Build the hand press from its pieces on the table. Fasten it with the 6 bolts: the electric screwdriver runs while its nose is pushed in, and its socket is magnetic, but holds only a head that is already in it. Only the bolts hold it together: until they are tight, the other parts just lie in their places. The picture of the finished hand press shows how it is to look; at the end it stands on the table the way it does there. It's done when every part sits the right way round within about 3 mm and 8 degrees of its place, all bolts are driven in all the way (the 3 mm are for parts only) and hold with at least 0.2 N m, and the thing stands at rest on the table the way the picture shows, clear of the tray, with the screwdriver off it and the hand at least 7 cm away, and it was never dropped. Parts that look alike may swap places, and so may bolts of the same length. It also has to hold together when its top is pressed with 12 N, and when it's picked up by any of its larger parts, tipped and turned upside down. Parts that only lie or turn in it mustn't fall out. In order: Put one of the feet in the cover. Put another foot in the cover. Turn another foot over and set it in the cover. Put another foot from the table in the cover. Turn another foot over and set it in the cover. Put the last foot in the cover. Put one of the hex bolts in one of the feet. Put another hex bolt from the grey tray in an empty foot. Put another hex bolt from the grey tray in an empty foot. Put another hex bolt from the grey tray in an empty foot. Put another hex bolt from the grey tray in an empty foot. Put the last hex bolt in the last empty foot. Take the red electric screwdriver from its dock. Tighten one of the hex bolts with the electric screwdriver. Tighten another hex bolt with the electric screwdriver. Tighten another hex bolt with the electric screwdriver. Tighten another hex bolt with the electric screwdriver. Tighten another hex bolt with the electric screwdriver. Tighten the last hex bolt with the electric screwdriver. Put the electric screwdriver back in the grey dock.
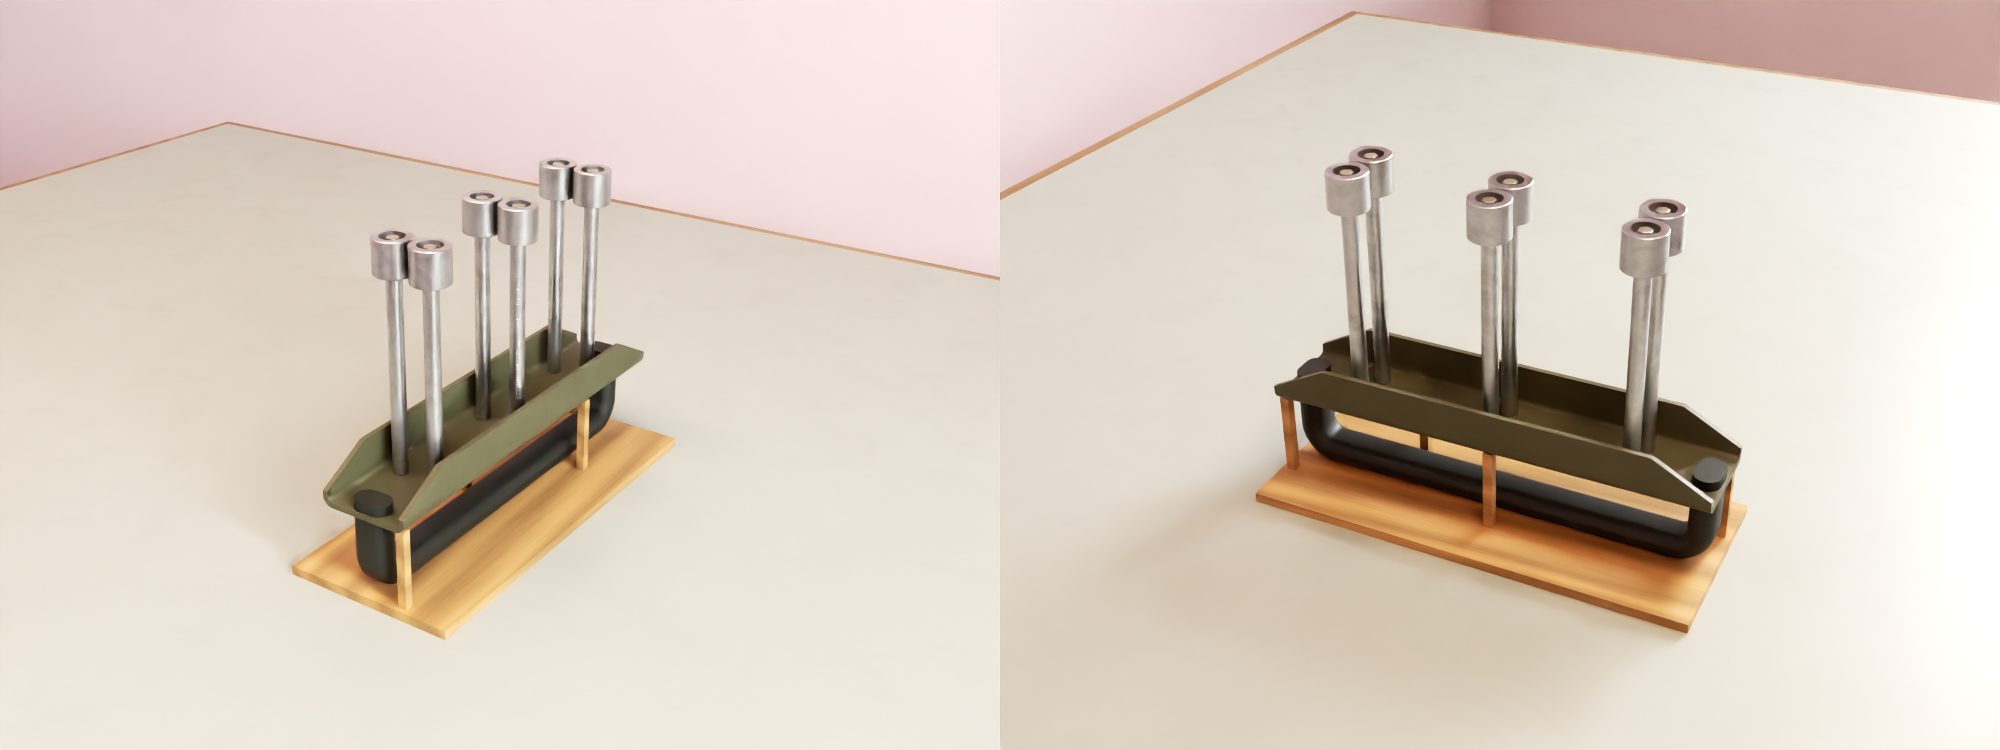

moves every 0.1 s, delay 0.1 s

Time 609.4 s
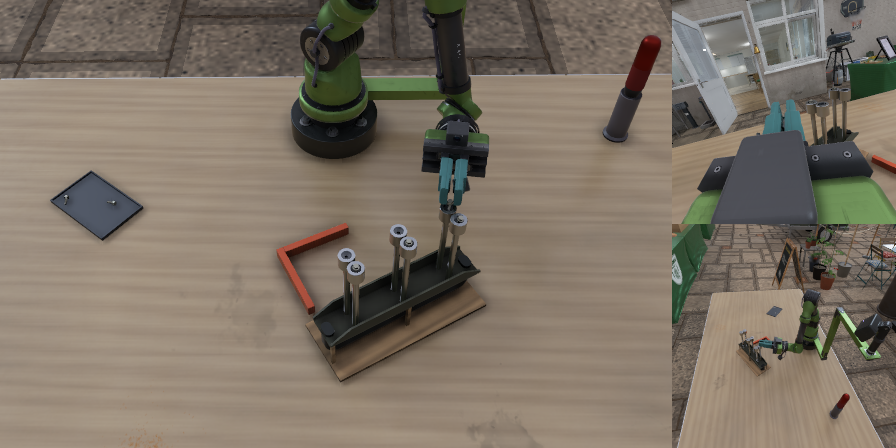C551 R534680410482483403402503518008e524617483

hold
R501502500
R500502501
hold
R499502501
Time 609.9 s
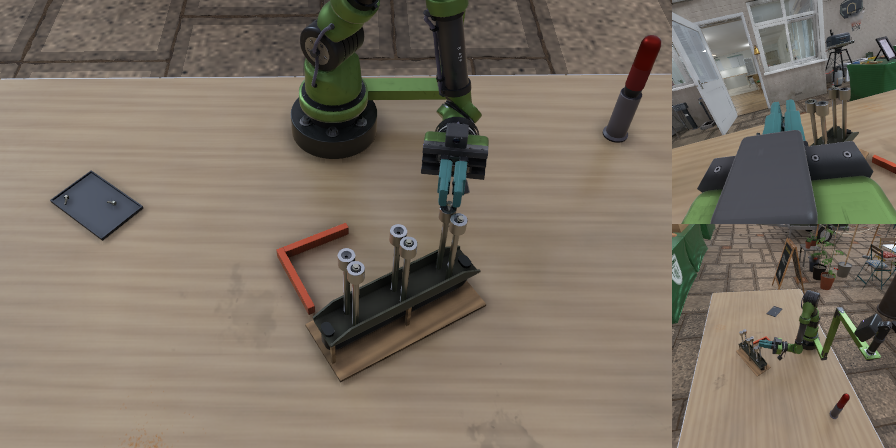C551 R534681410482482403402503518008e525617482

hold
R499503501
R499504500
hold
R500504500501500500500
hold
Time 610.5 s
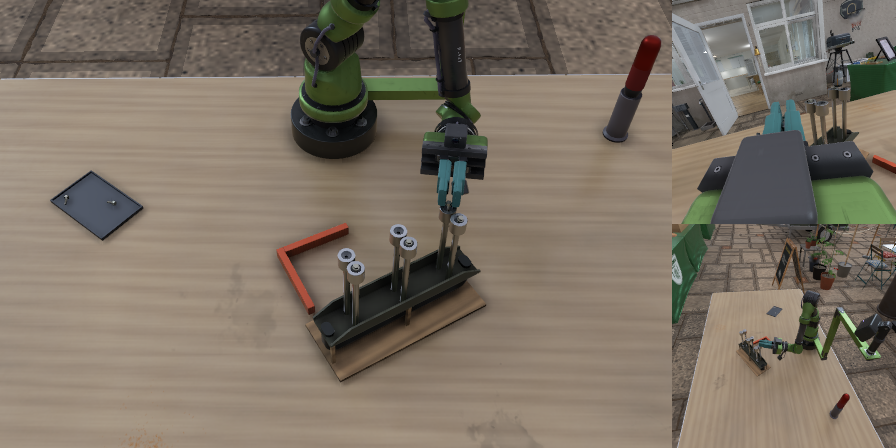C551 R534681410481481404402504518008e525618482

hold
hold
hold
R500502501
R500501501
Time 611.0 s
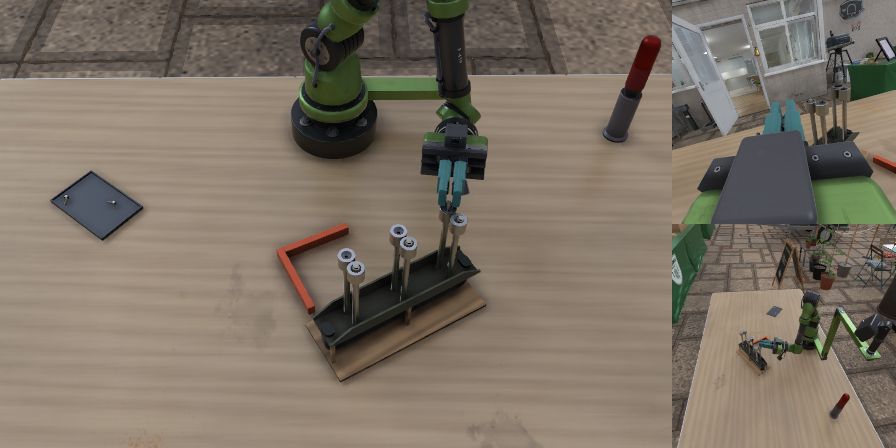C551 R534681410482482403402504518008e525618482

R500499501
R500496501
R501494500
R501494499
R500495499
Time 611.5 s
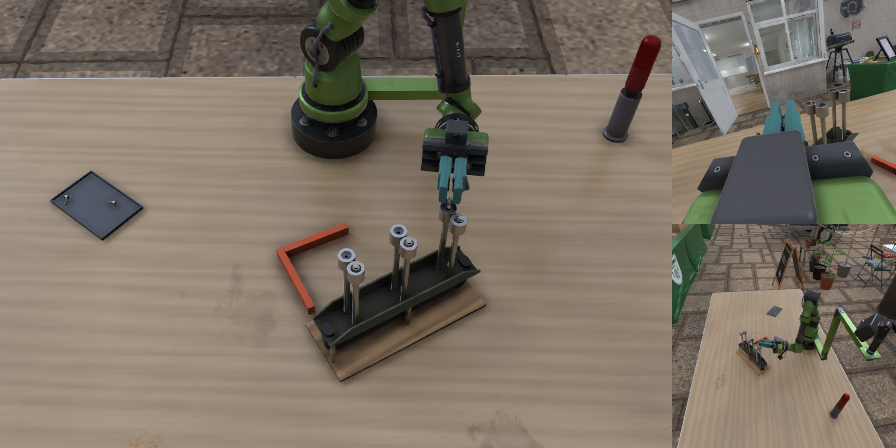C551 R534679410482483403402503518008e523616484

R499497500
hold
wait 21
R501501500
R501503500
R500505501
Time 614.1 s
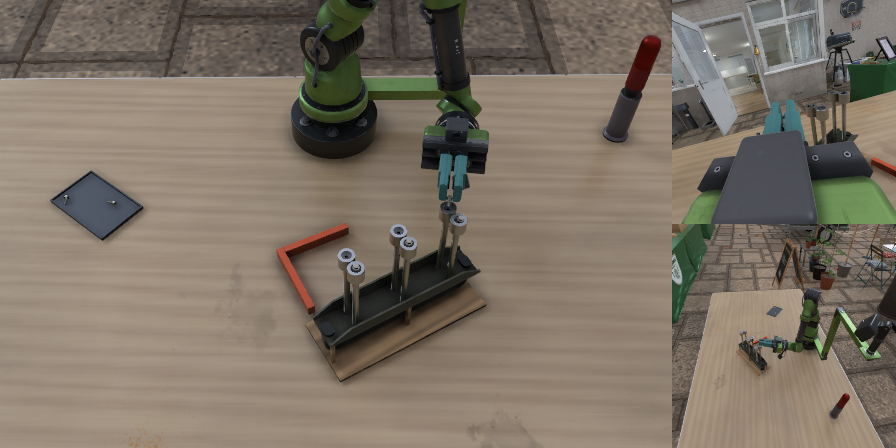C551 R534678410482482403402503518008e523616484

R500506501
R500505500
R500504500
R500503500
hold
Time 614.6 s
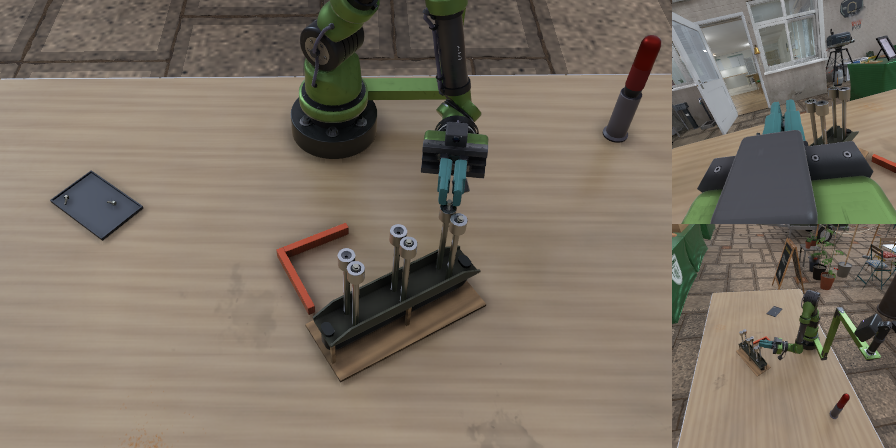C551 R534681411482482403402503518008e525617482

R501500500
R501500501
hold
R500501500
hold
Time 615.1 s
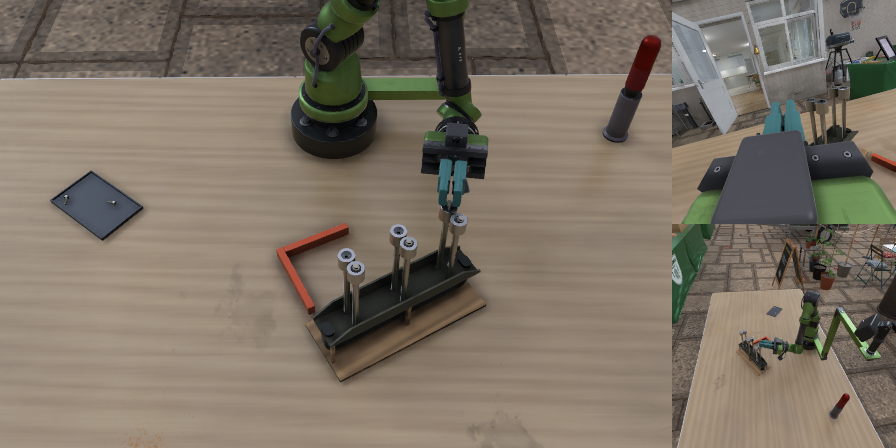C551 R534681411481482403402503518008e525618482

R500502500
hold
hold
hold
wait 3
R500501500
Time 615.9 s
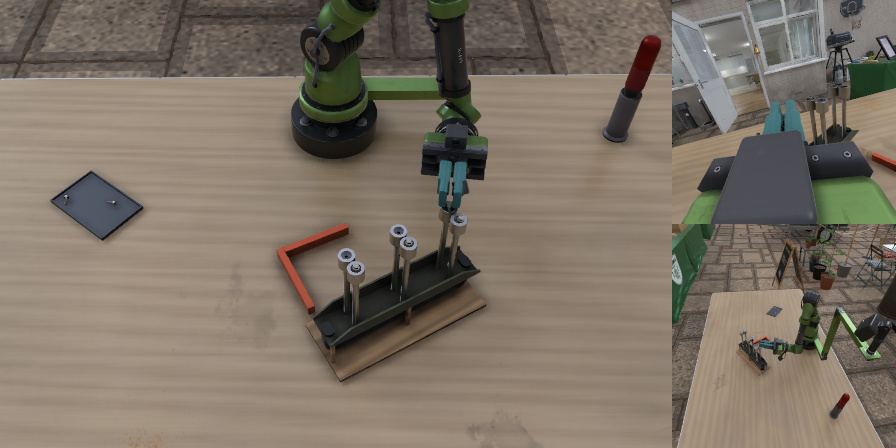C551 R534682411482482403402503518008e525618482

R500501500500500500514
R500501500500500500506
hold
hold
hold
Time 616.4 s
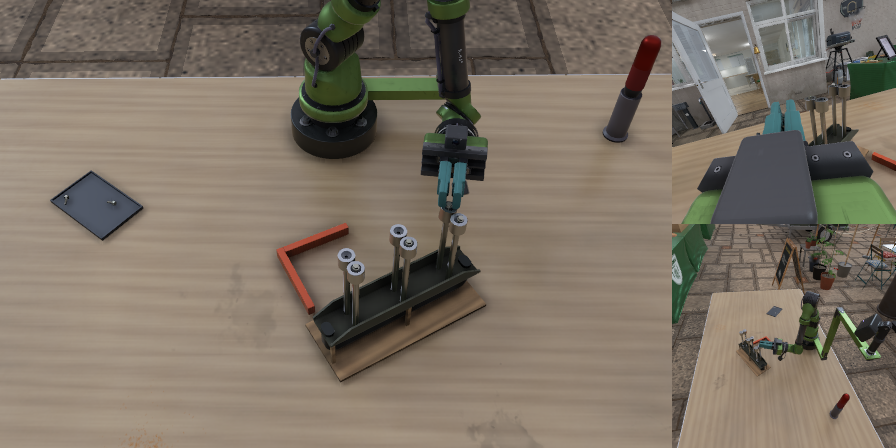C551 R534682411482482403402503518015e526618482

hold
hold
hold
hold
hold
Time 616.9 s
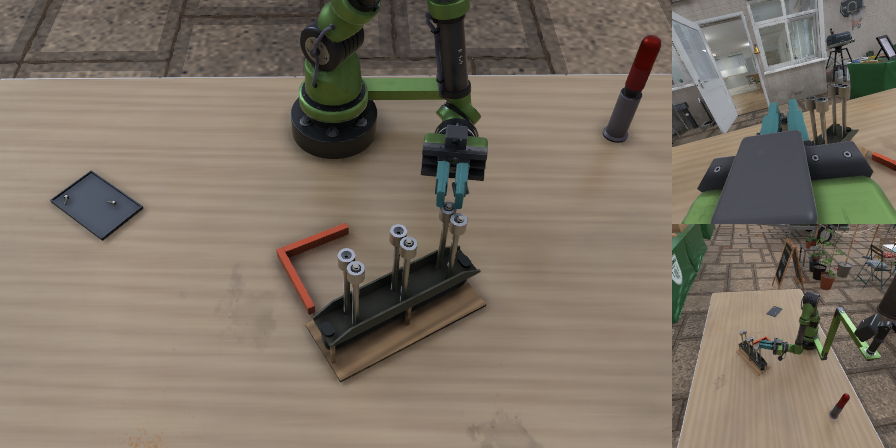C551 R534682411482482403402503518014e526618482

hold
hold
hold
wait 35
R500498500
R500497500
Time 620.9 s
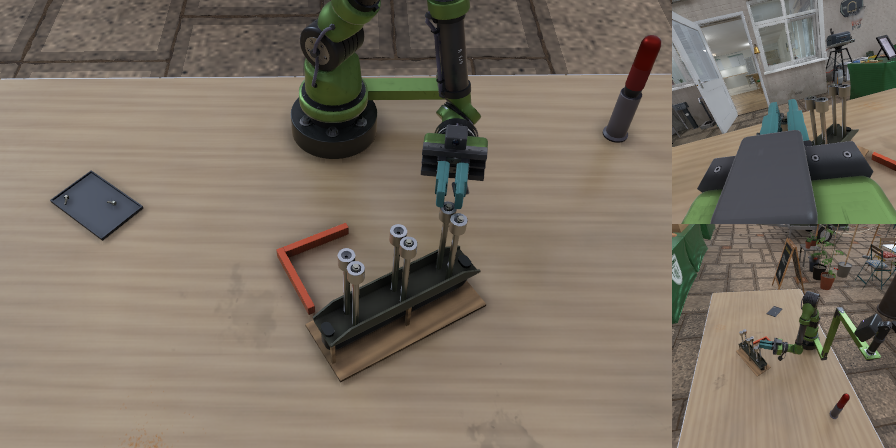C551 R534682411482482403402503518014e525618482

R499496500
R499494500
R498488500
R495482501500501500500
R488470504500505500500
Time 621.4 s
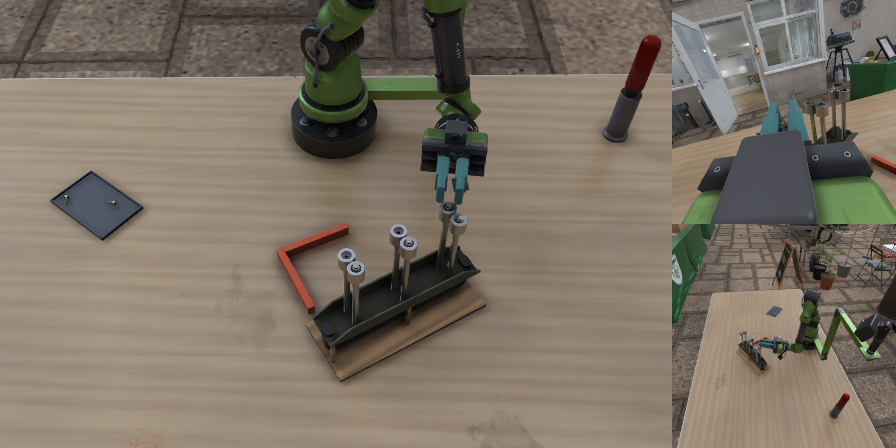C551 R533678411481482403402503518014e521615485

R481459507499509500500
R469461512499515501500
R457471516499522501500
R451481520498529501500
R450487523498534501500
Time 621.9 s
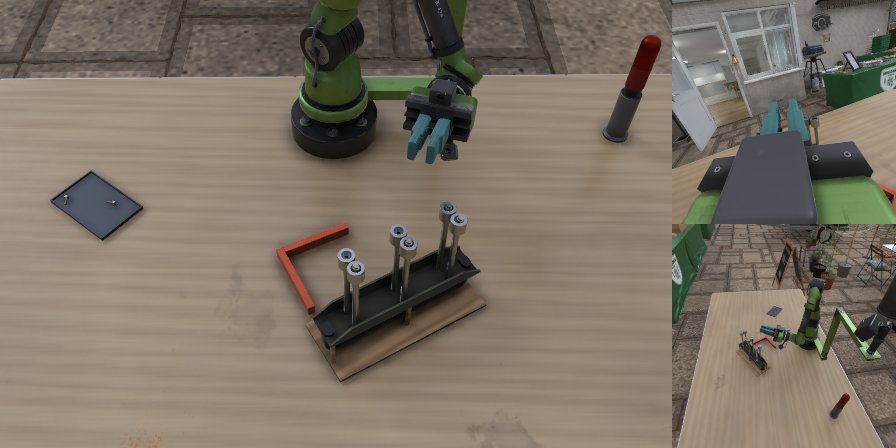C551 R514659418451481415413503549014e507608496

R450492523498536501500
R449494522498538501500
R450496522498538502500
R452499522499538502500
R453501522500538501500
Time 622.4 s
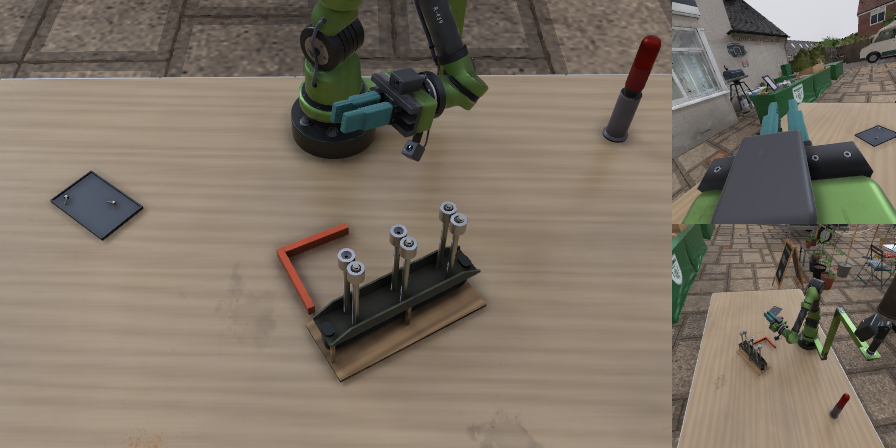C551 R488656429409477465464503593014e511610490

R454502521500538500500
R456504521499538499500
R459506521499538499500
R461508520499538497500e503513470
R461509520498537494500
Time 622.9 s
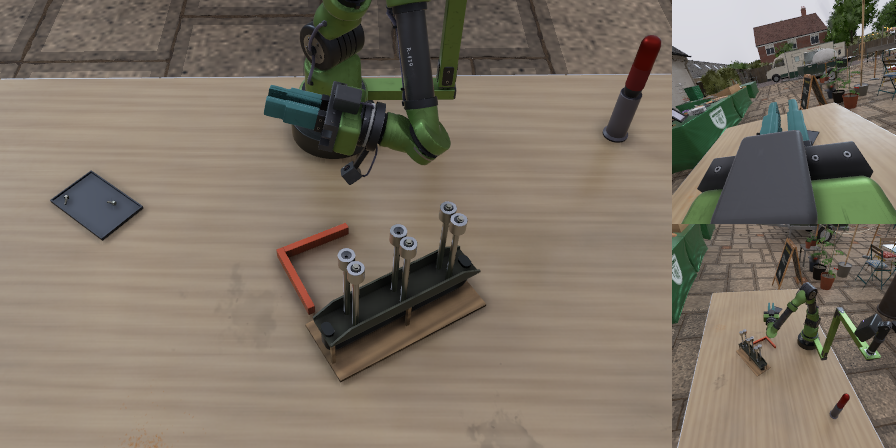C551 R466659439406478527527504596014e514616476

R460509519495536491500
R461509518492535489500
R463508516489533488500
R464508515486532488500
R463508515484530490500
